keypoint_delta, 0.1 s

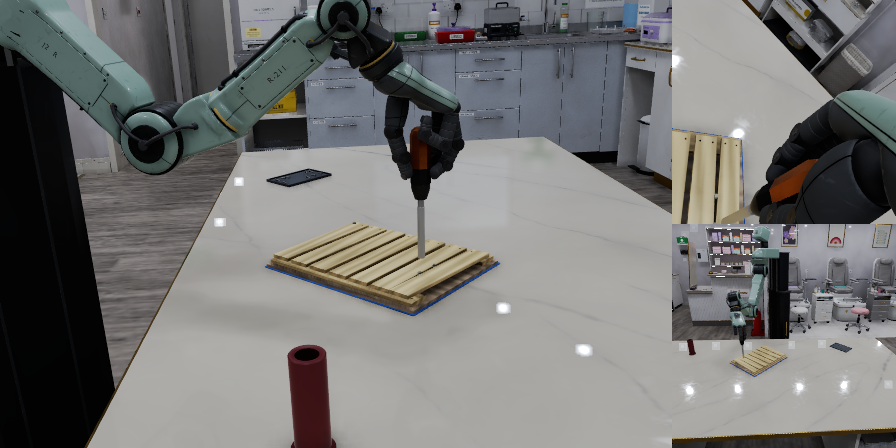R 116 245 991, -3 100 -2, 96 4 28, 19, tips 20 36 149, 31 73 149, 9 76 149, -14 51 67. Base. Camera 445, -2 32 95, 100 5 0

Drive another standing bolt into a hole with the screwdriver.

R500500500515500504485499496t505538485i496480492m499480491r500500500 B500500500
